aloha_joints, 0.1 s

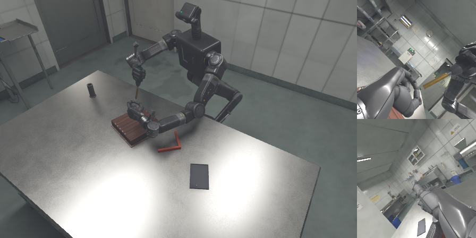R joints 81 10 -52 86 93 -32 54, 522 184 369, -39 92 -11, 89 40 20, 0, tips 65 95 80, 22 49 74, 5 47 74, -12 45 73, -29 49 75. L joints 60 19 -17 49 124 -84 -3, 598 121 182, -52 -85 4, -84 50 -22, 0, tips 18 -40 106, 20 -52 108, 7 -45 64, -10 -43 57, -22 -42 52. Torso joints 187. Base. Camera 1042 1152 1059, -43 -59 -68, -81 59 1
[1.051, 0.333, -0.292, 0.853, 2.169, -1.475, -0.044, 0.00, 0.018, -0.040, 0.106, 0.020, -0.052, 0.108, 0.007, -0.045, 0.064, -0.010, -0.043, 0.057, -0.022, -0.042, 0.052, 1.408, 0.173, -0.910, 1.500, 1.620, -0.553, 0.941, 0.00, 0.065, 0.095, 0.080, 0.022, 0.049, 0.074, 0.005, 0.047, 0.074, -0.012, 0.045, 0.073, -0.029, 0.049, 0.075, 0.187, 0.000, 0.000, 0.000]

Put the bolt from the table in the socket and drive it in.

[1.049, 0.341, -0.299, 0.875, 2.179, -1.465, -0.031, 0.00, 0.019, -0.042, 0.105, 0.020, -0.049, 0.106, 0.007, -0.045, 0.064, -0.011, -0.043, 0.056, -0.021, -0.041, 0.051, 1.411, 0.174, -0.911, 1.500, 1.619, -0.556, 0.942, 0.00, 0.064, 0.095, 0.080, 0.022, 0.049, 0.072, 0.005, 0.047, 0.071, -0.012, 0.045, 0.072, -0.029, 0.049, 0.075, 0.187, 0.000, 0.000, 0.000]
